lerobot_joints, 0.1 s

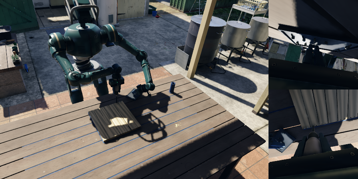R joints 65 -2 -83 85 64 -96 88, 382 95 141, 1 0 -100, -7 -100 0, 34. L joints 45 45 -72 65 99 -103 38, 325 302 19, -71 -28 -65, 37 -93 0, 6. Torso joints 440. Base. Camera 1442 -494 1104, -64 46 -61, 54 84 6
{"right_j1.pos": 65.4, "right_j2.pos": -1.6, "right_j3.pos": -82.5, "right_j4.pos": 85.3, "right_j5.pos": 64.3, "right_j6.pos": -95.7, "right_j7.pos": 88.0, "right_grip.pos": 31, "left_j1.pos": 44.8, "left_j2.pos": 45.0, "left_j3.pos": -72.1, "left_j4.pos": 65.0, "left_j5.pos": 98.8, "left_j6.pos": -102.8, "left_j7.pos": 37.6, "left_grip.pos": 6, "t1.pos": 439.9, "forward.pos": 0.0, "left.pos": 0.0, "turn_left.pos": 0.0}

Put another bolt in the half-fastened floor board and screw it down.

{"right_j1.pos": 65.0, "right_j2.pos": -1.5, "right_j3.pos": -82.8, "right_j4.pos": 85.2, "right_j5.pos": 64.0, "right_j6.pos": -95.1, "right_j7.pos": 87.9, "right_grip.pos": 22, "left_j1.pos": 44.9, "left_j2.pos": 45.3, "left_j3.pos": -72.0, "left_j4.pos": 65.5, "left_j5.pos": 98.9, "left_j6.pos": -103.0, "left_j7.pos": 37.9, "left_grip.pos": 0, "t1.pos": 439.6, "forward.pos": 0.1, "left.pos": 0.2, "turn_left.pos": 0.0}
